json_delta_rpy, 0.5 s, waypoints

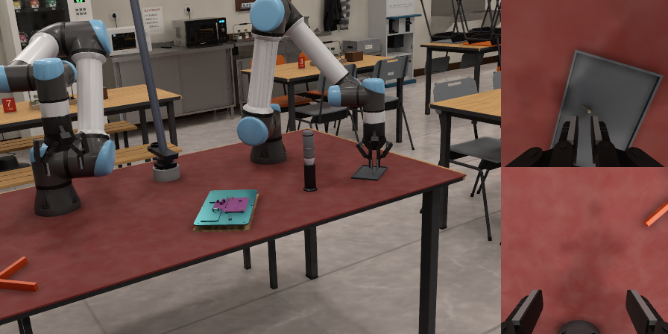R 378 -437 986, 0 -1 -100, 0 -100 1, 81. L 478 608 805, 2 0 -100, -65 -76 -1, 13. Camera 1956 -728 1427, -83 47 -30, 50 86 -6

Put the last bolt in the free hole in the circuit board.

{"right": {"position": {"x": 0.0, "y": -0.1, "z": 0.0}}, "left": {"position": {"x": -0.1, "y": 1.0, "z": 1.2}, "rotation": {"roll": 0.0, "pitch": 0.1, "yaw": -6.7}}}
